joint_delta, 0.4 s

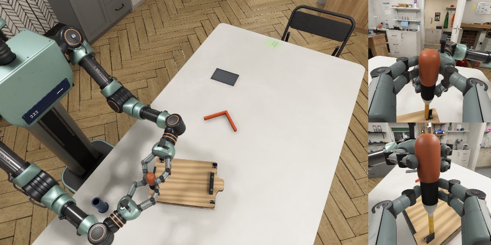R joints 36 5 59 91 -82 4, 648 -51 209, 19 98 -4, 98 -19 2, 22, tips 0 -20 144, 12 19 146, -12 19 146. L joints 38 -5 64 81 -79 13, 647 -40 257, 16 -99 -4, -99 -16 0, 27, tips 0 21 145, 12 -23 146, -12 -23 146. Torso joints 671. Base. Camera 949 -234 1088, -32 46 -83, 86 51 -5

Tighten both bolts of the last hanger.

R503498482500500486485t500530484i500474489m500474489 L501501487503501488485t500468483i500526490m500527489 B500500500
